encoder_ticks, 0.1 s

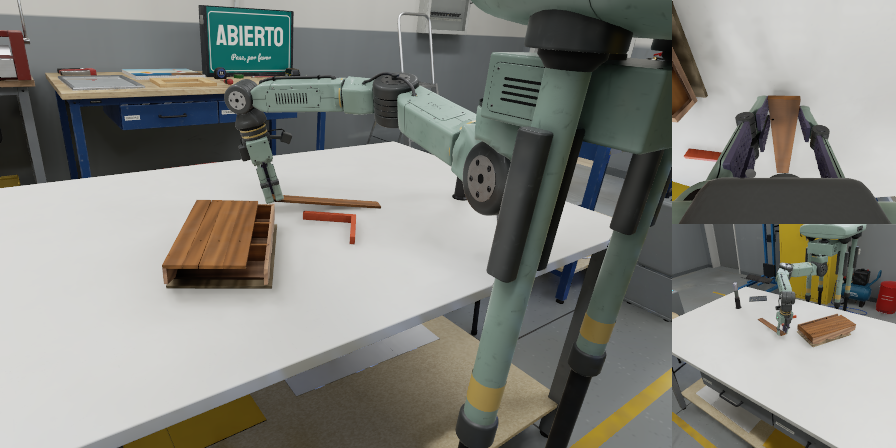R joints 16 100 -103 60 98 -98 -26, 842 87 48, -10 -25 -96, 93 -37 0, 37. Torso joints 601. Base. Camera -174 598 460, 75 -53 -40, -56 -83 5
2233,3184,879,2734,3162,931,1748,37,601,0,0,2048

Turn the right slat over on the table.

2234,3167,875,2736,3150,942,1751,36,602,0,0,2048
